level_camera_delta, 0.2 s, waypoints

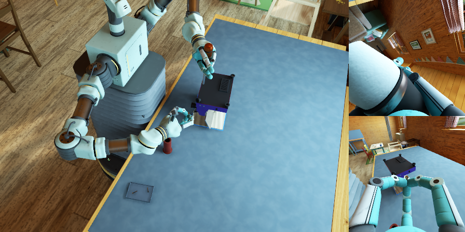R 68 971 760, 68 20 70, 50 58 -65, 0, tips 0 -8 133, 7 4 134, -6 3 133. L 150 764 809, 27 6 -96, 96 -1 27, 23, tips 0 -20 140, 12 -12 155, -20 -11 157. Base. Camera 2034, 1 79 61, 100 -1 0

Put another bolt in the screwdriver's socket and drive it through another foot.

R468537465502509534500t500504497i494497495m505498497 L513516559503513501506t505486488i502507500m502510498 B500500500
